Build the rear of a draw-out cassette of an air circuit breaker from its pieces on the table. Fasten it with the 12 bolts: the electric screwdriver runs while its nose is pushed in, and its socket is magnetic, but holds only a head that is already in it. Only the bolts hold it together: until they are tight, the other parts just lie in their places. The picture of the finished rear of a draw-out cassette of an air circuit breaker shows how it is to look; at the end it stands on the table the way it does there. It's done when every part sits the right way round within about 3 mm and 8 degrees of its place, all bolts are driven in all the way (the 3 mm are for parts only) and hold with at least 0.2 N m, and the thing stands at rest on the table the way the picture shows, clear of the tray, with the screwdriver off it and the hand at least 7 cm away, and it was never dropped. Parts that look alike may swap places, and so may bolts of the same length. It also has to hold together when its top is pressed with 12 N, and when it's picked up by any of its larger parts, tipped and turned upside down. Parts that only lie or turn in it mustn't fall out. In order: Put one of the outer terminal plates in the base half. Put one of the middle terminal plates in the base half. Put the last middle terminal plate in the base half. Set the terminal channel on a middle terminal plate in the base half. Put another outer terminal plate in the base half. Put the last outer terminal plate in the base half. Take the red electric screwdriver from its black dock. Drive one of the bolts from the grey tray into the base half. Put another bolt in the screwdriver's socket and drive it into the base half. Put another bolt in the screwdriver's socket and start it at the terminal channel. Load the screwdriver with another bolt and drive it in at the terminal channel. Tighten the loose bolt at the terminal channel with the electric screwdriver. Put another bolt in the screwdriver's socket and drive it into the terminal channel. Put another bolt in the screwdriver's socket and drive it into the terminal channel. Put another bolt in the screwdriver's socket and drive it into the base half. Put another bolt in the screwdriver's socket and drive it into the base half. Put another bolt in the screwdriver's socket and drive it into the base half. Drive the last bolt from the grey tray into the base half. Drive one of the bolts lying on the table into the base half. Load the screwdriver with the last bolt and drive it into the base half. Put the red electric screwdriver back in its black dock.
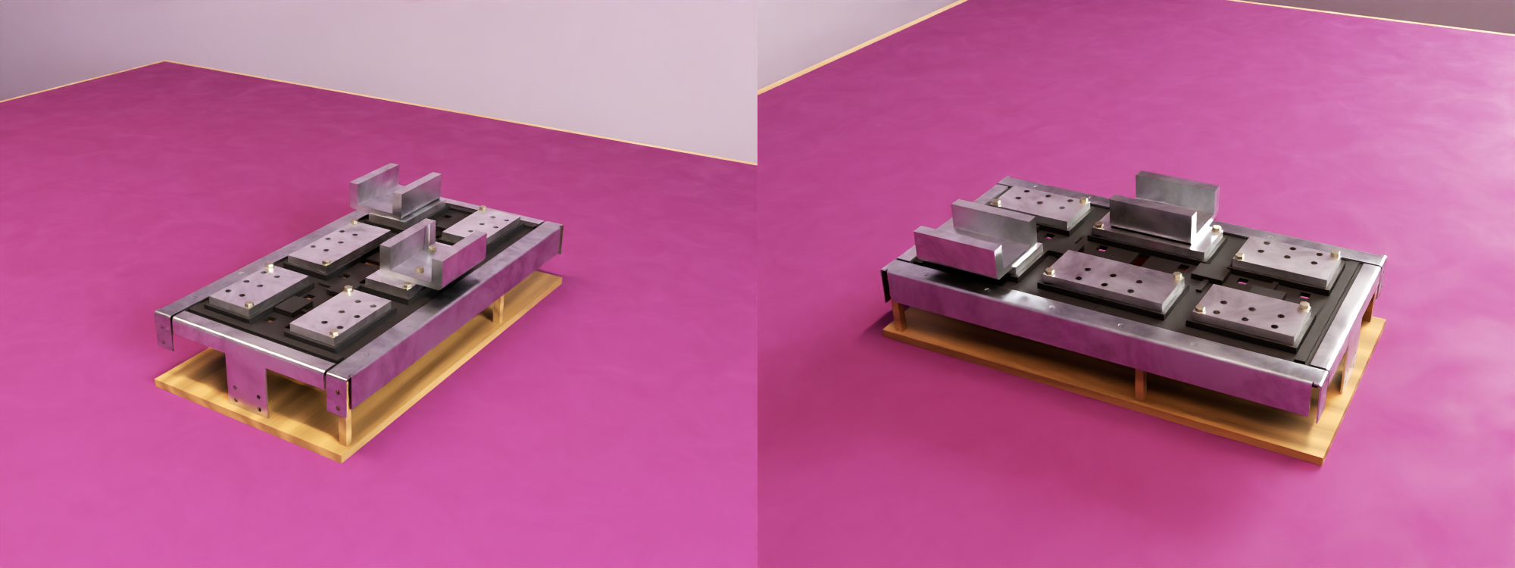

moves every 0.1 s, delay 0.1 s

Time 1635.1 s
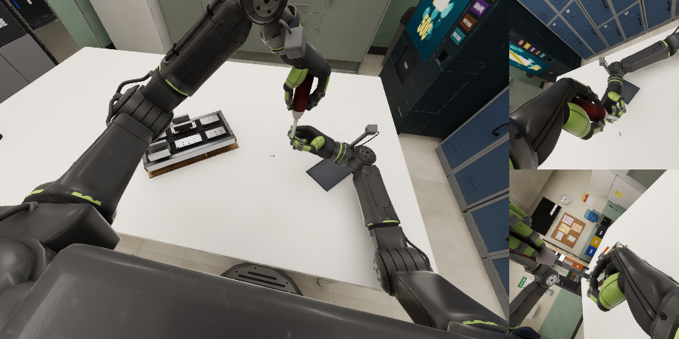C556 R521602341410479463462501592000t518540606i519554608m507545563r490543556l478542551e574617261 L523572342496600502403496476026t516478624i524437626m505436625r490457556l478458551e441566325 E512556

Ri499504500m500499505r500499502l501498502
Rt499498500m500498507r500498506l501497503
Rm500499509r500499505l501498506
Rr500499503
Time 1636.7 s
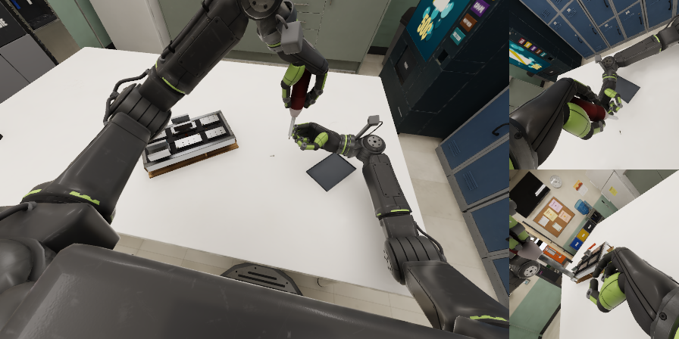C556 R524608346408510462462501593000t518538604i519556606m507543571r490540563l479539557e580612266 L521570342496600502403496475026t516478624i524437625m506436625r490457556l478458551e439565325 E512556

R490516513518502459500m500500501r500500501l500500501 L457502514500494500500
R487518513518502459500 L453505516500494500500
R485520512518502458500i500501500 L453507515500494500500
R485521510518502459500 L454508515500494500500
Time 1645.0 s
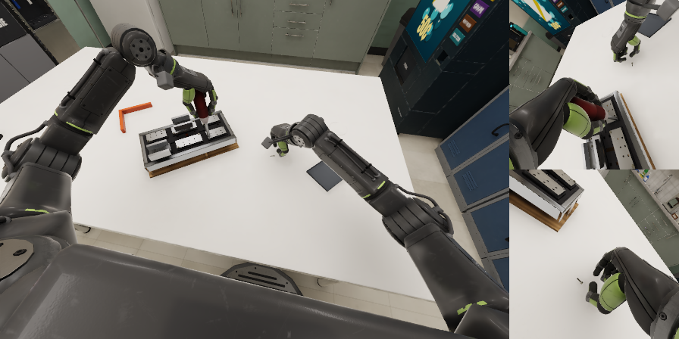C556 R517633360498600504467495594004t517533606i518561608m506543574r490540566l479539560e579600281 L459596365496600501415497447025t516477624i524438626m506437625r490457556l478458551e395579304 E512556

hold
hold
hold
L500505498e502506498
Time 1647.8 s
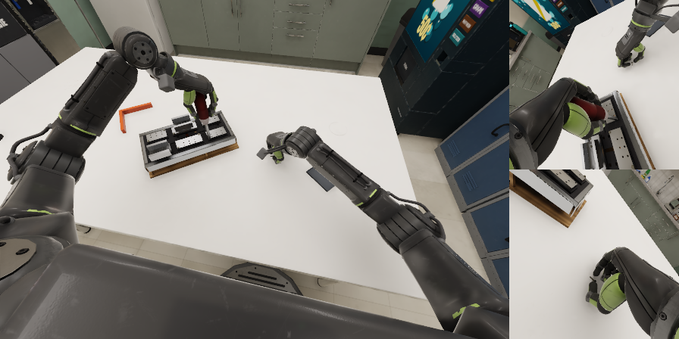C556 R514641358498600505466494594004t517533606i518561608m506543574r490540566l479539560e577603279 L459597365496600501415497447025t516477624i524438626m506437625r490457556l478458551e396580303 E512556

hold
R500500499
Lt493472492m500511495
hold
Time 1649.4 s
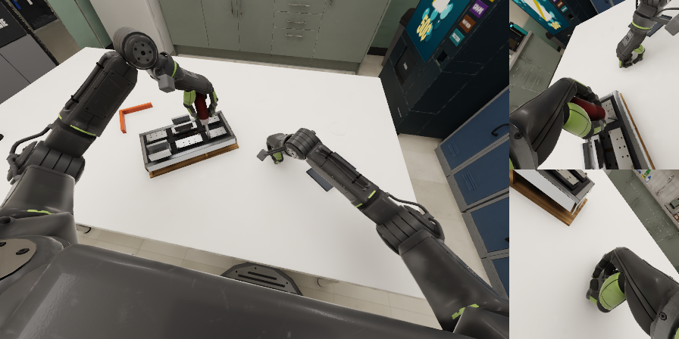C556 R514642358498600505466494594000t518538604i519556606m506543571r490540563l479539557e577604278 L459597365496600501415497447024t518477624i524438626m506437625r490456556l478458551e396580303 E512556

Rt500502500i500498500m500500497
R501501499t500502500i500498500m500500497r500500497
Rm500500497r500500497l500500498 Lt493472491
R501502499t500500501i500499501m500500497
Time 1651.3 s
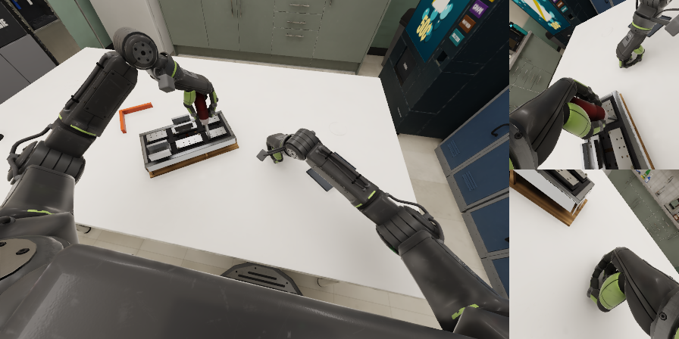C556 R514642358498600506466494594000t518540604i519554606m506544567r490542560l478540554e577604278 L459597365496600501415497447025t516478624i525439626m506437625r490456556l478458551e396580303 E512556

R501498498t500502500i500498500r500500499 Li497512496
R501495499m500500499l500501499
R500490500t500503499i500496499m500500498r500501498l500501498
R500488500m500500497r500501497
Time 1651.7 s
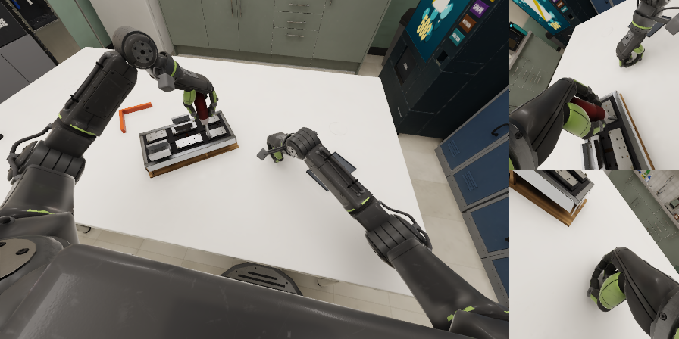C556 R514641358498600505466495594000t518541605i519554607m506544566r490542559l478541554e572609275 L459597365496600501415497447025t516478624i525439626m506437625r490456556l478458551e396580303 E512556

R500490500i501496498l500501498
R500494499t501504498m500501498
R500496499
Rt500504498
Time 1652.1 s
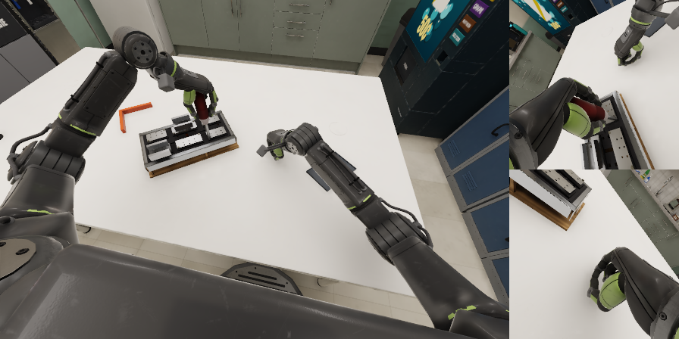C556 R514638358498600505466494594000t518541605i519554607m506545563r490543556l478542551e572608276 L459597365496600501415497447025t515478624i525439626m506437625r490456556l478458551e396580303 E512556

hold
hold
hold
hold
hold
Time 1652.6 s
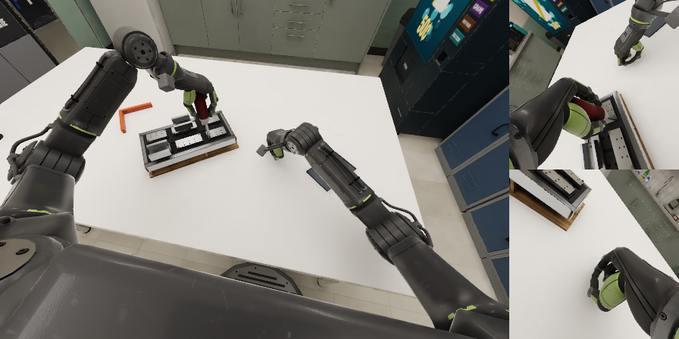C556 R514637358498600505466494594000t518541605i519554607m506545563r490543556l478542551e572608276 L459597365496600501415497447025t515478624i525439626m506437625r490456556l478458551e396580303 E512556

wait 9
R505499498500503500500 Lt494472491
R511499497500507500500t501504498
R516498496500512500500
R519498494500516500500
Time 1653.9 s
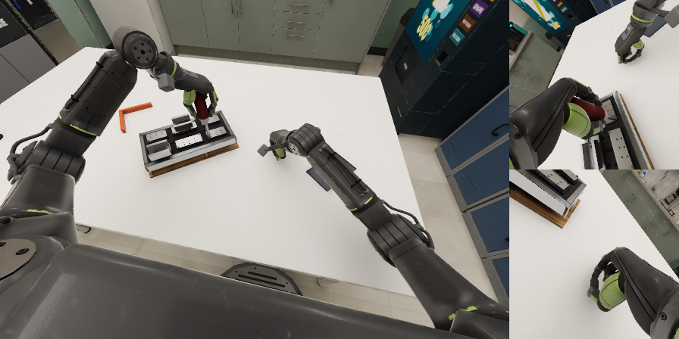C556 R517637357498600505473494596000t518541605i519554607m506545563r490543556l478542551e573608275 L459597365496600501415497447025t516478624i525439626m506437625r490456556l478458551e396580303 E512556

R520499493500518500500
R521500493499518500500 Lm500512495
R523500493499518500500
R525499493500518499500 Li497513495
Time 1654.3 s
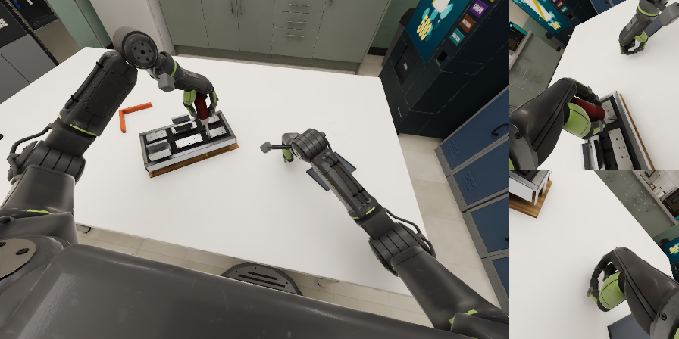C556 R525637354499600505499495600000t518541605i519554607m506545563r490543556l478542551e574611272 L459597365496600501415497447025t515478624i525439626m506437625r490456556l478458551e396580304 E512556

R525500492500517499500
R526500491500517500500
R526500491499517500500
R527499492499517499500
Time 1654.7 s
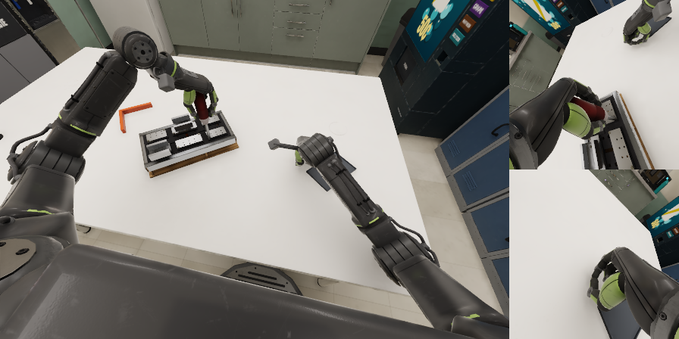C556 R537637351500600505525495597000t518541605i519554607m506545563r490543556l478542551e575614268 L459597365496600501415497447025t515478624i524439626m507437625r490456556l478458551e396580304 E512556

R527500492500517499500
R526501491500518500500e505502494
R525502491500518500500
R524502491500518499500
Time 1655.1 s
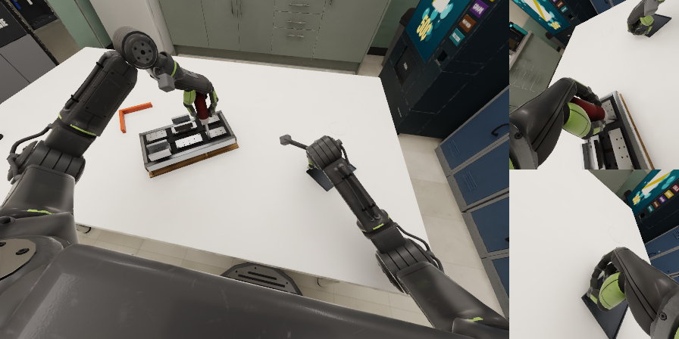C556 R548638347501600504550496587000t518541605i519554607m506545563r490543556l478542551e577615265 L459597365496600501415497447025t515478624i524439626m507437625r490456556l478458551e396580304 E512556

R523501492500518499500
R521500493500518500500
R520501493500517500500 Lt495471491
R519501493500516499500
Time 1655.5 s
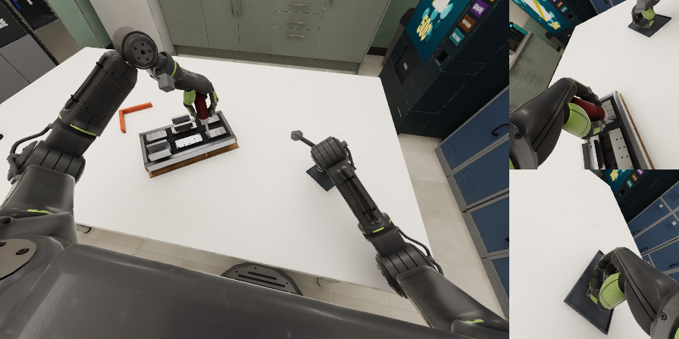C556 R558639344503600504571496570000t518541605i519554607m506545563r490543556l478542551e577616263 L459597365496600501415497447025t515478624i524439626m507437625r490456556l478458551e396580304 E512556

R514502495500512499500
R508504498500507500500
R504504500t500502499i500498499
R501502500t500499500i500501500
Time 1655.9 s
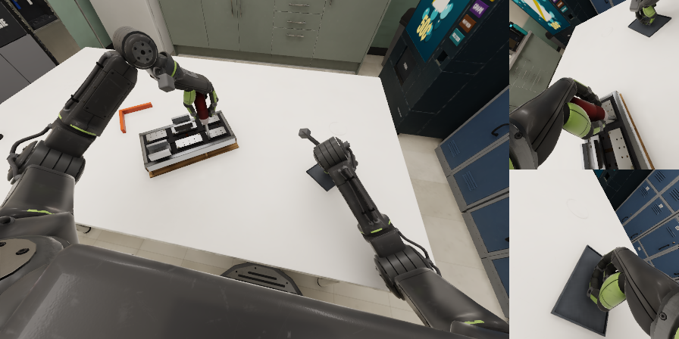C556 R563640342503600503581495559000t518541605i519554607m506545563r490543556l478542551e576617262 L459597365496600501415497447025t515478624i524439626m507437625r490456556l478458551e396580304 E512556

Rt500497500i500503500
Li498512496
R500500500t500497500i500503500m500499503r500499502l500499501
Rt500497501i499503501m500499506r500499504l501497503
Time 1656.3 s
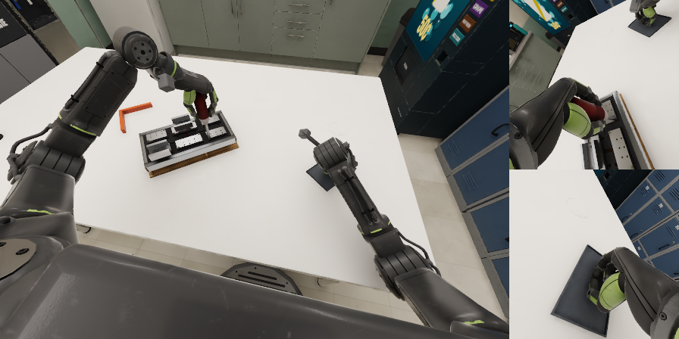C556 R563641342503600503581495559000t518538605i519556607m506545563r490543556l478542551e576617262 L459597365496600501415497447025t515478624i525439626m507437625r490456556l478458551e396580304 E512556

R500498499l500499503
R500495499m500500506r500497504l501499505
R500492500m500500502r500499505l501499504
R500490500t500499500m500500502r500499505l501499504
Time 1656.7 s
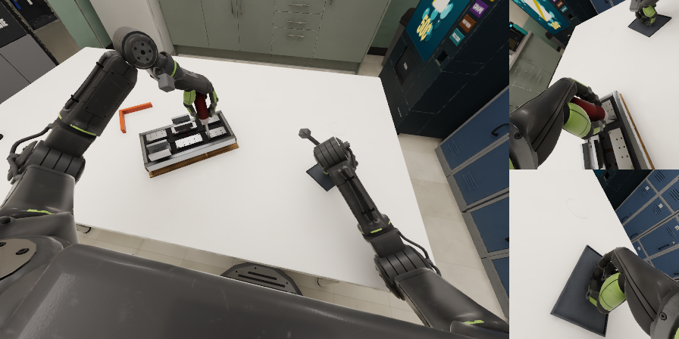C556 R563640342504600503581495559001t518536606i518559608m506544570r490540561l478540556e576617262 L459597365496600501415497447025t515478624i525439626m507437625r490456556l478458551e396580304 E512556

R500492500m500500502
Rr500500502l500500502
R500499499m500500502
Rm500500502 Lt496471491
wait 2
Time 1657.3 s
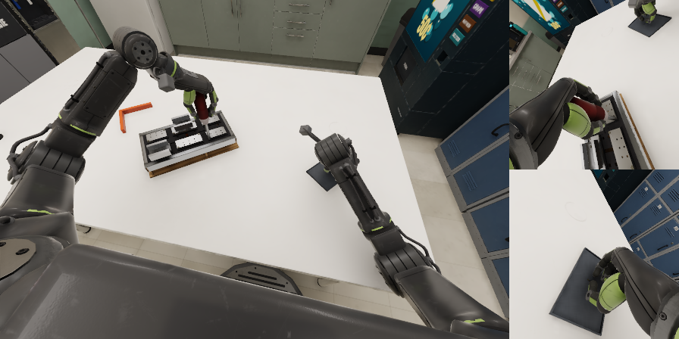C556 R563637342503600503581495559001t518535606i518559608m506544573r490540566l479539560e576617263 L459597365496600501415497447025t516478624i525439626m507437625r490456556l478458551e396580304 E512556

Rm500500501
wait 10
Ri500501500
R500499500500499500500
R500498500500495500500t500499500 Lt497471491
R500497499499487500500e514497495
R500496499499477500500
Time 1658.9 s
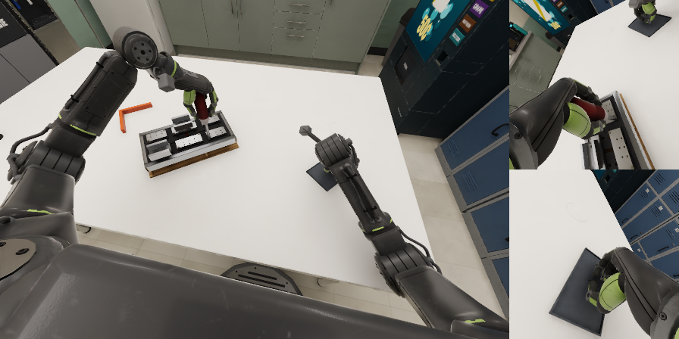C556 R563637343504600503580495560002t518535606i518560608m506544574r490540566l479539560e576616263 L459597365496600501415497447025t516478624i525439626m507437625r490456556l478458551e396580304 E512556

R501495501499467500500
R501495501498459500500
R500494501498456501500
R500493501499454502500i500501500e538480488
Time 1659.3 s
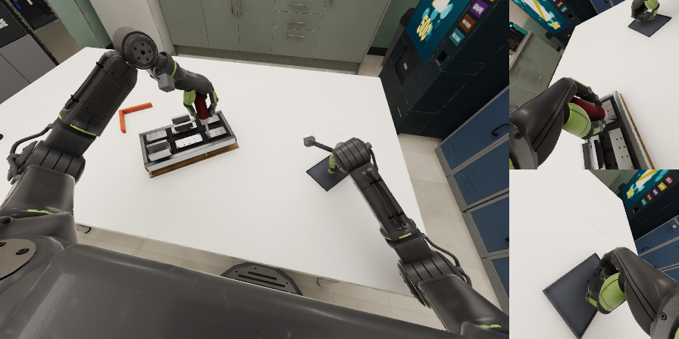C556 R563636343503600502543497590003t518534606i518560608m506544574r490540566l479539560e588614258 L459597365496600501415497447025t516478624i525439626m507437625r490456556l478458551e395580304 E512556

R500493502500454502500
R500494502500455501500t500499500
R500495502499455502500
R500496502499454502500
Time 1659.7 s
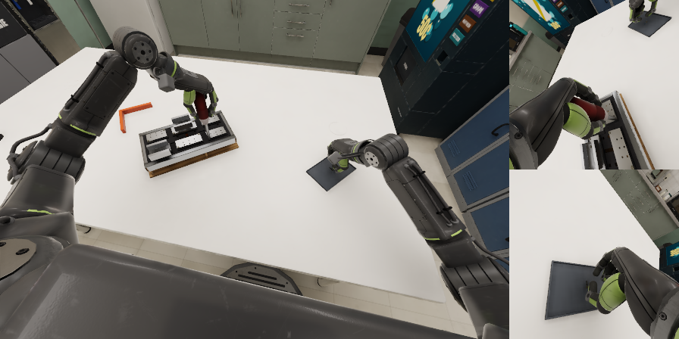C556 R562633344501600502477498597003t518534606i518561608m506544574r490540566l479539560e602605255 L459597365496600501415497447025t516478624i525439626m507437625r490456556l478458551e395580304 E512556

R500497502500454502500
R499497502501455502500
R498498502500455502500
R499500502500454502500
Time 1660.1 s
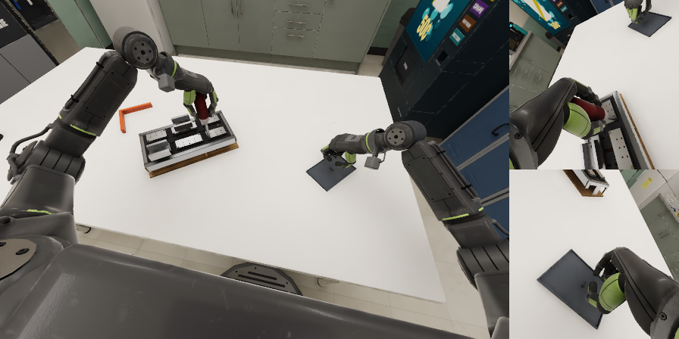C556 R562633344499600501421499562004t518533606i518561608m506544574r490540566l479539560e605597261 L459597365495600501415497447025t516478624i525439626m507437625r490456556l478458551e395580304 E512556

R499501502501455502500
R499503501501457502500
R499504501501464501500
R499504501501473501500
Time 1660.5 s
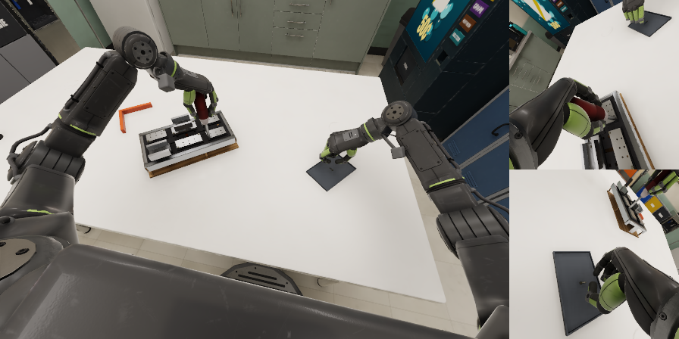C556 R562634345496600500400496500004t518533606i518561608m506544574r490540566l479539560e597591276 L459597365495600501415497447025t516478624i525439626m507437625r490456556l478458551e395580303 E512556

R500502500500484500500 Lt498471491
R500501499500493500500
hold
hold
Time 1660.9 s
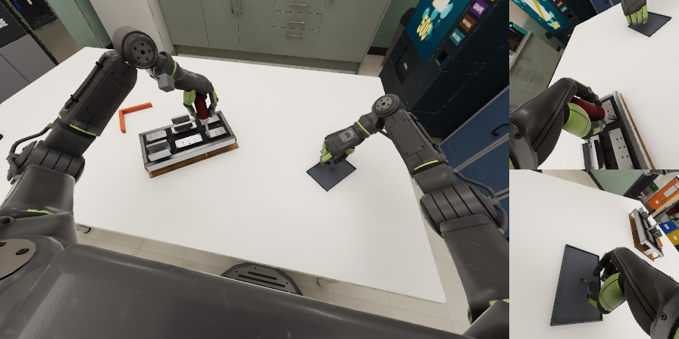C556 R561635345495600499404495474004t518533606i518561608m506544574r490540566l479539560e591587283 L459597365496600501415497447025t516478624i525439626m507437625r490456556l478458551e395580303 E512556

hold
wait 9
R500499500
hold
hold
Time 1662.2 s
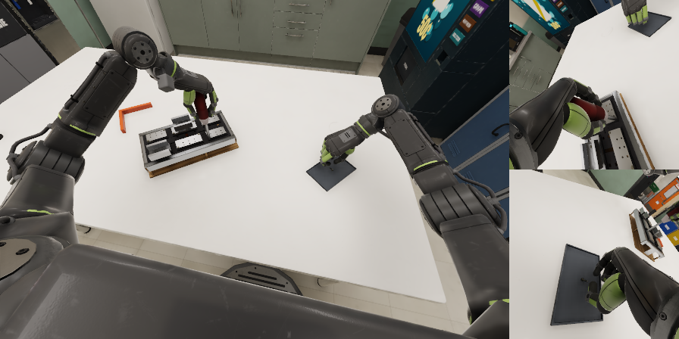C556 R561635345495600499404495473004t518533606i518561608m506544574r490540566l479539560e591587283 L459597365496600501415497447025t516478624i525439626m507437625r490456556l478458551e395580303 E512556

R500500499
R501502498500499500500
R501504497
R501507495500498500500
R502510495500498499500
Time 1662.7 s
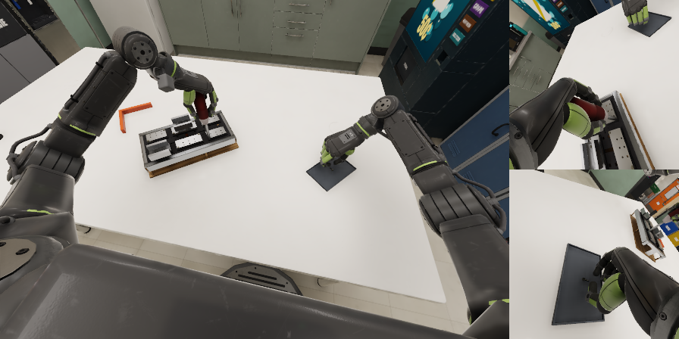C556 R562636345495600499404495472004t518533606i518561608m506544574r490540566l479539560e591588282 L459597365496600501415497447025t516478624i525439626m507437625r490456556l478458551e395580303 E512556

R502509496500498499500
R501507497
R500505498
R500503499 Lt498471491
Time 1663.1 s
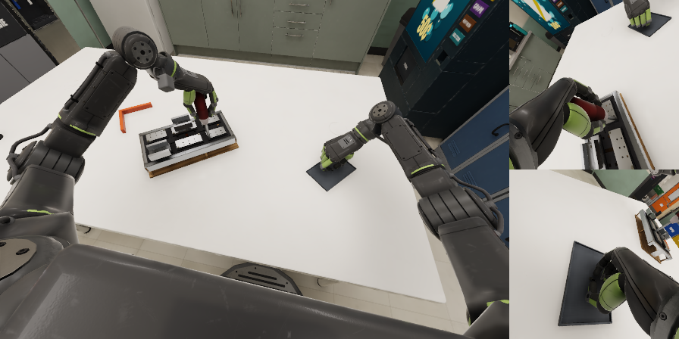C556 R562640343496600499405496469004t518533606i518561608m506544574r490540566l479539560e591589282 L459597365496600501415497447025t516478624i525439626m507437625r490456556l478458551e395580303 E512556

hold
Ri499500500
Rt499500501
hold
Ri499501501
Ri500499500
Rt500503499i500497499m500500499r500500499l500500499
Rt501505498i501495498m500500497r500500497l501500497 Lt499471491
Rt501506498i501495498
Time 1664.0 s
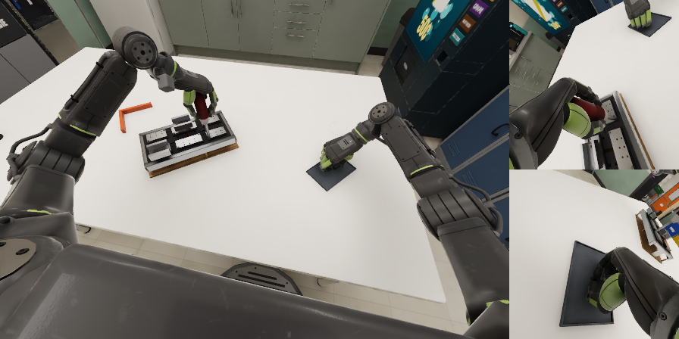C556 R562641343496600499405496470003t518534606i518560607m506544574r490540566l479539560e590589282 L459597365496600501415497447025t516478624i525439626m507437625r490456556l478458551e395580303 E512556

Rm500500497r500500497
Ri500497500m500500497r500500497l501500497 Li497513495
R500501500t500502500i500498500m500500497
Rt500502500i500498500m500500497r500500497
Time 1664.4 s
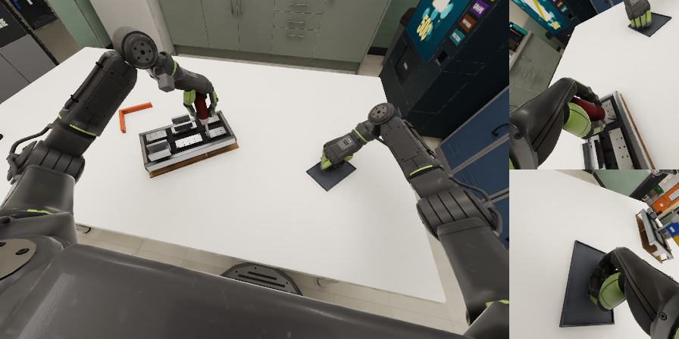C556 R562641343496600499405496470000t518540604i519555605m507544570r490540562l479539556e590589282 L459597365496600501415497447025t516478624i525439626m507437625r490456556l478458551e395580303 E512556

Rm500500497r500500497l500500498
Rt499499502i499501502m500500497
Rt500500501i500499501r500501499l500501499
Rt500502499i501497500m500501498
